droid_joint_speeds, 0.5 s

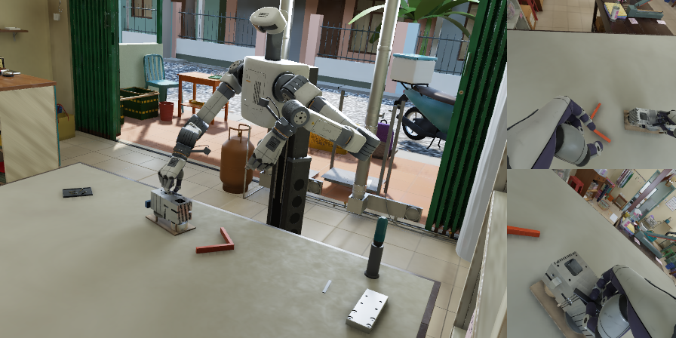R joints 43 -3 -62 77 18 -66 31, 544 162 108, 1 2 -100, 83 56 2, 0, tips 18 37 106, 18 57 107, 7 45 63, -10 42 57, -22 42 51. L joints -36 61 54 120 85 -82 64, 389 436 311, 7 -68 -73, -71 -55 44, 9, tips 15 -29 125, 15 -64 125, 6 -43 74, -10 -40 66, -21 -39 60. Torso joints 761. Base. Camera 1108 1595 778, -50 -80 -34, -86 51 9

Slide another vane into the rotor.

[-0.03, -0.07, 0.01, -0.03, -0.19, -0.09, 0.22, 1.00, 0.000, -0.002, 0.001, 0.000, 0.000, 0.000, 0.000, 0.000, 0.002, -0.001, 0.001, 0.002, -0.001, 0.000, 0.002, 0.00, 0.00, 0.00, 0.00, 0.00, 0.00, 0.00, 0.90, 0.000, 0.000, 0.000, 0.000, 0.000, 0.000, 0.000, 0.000, 0.000, 0.000, 0.000, 0.000, 0.000, 0.000, 0.000, 0.000, 0.000, 0.000, 0.000]
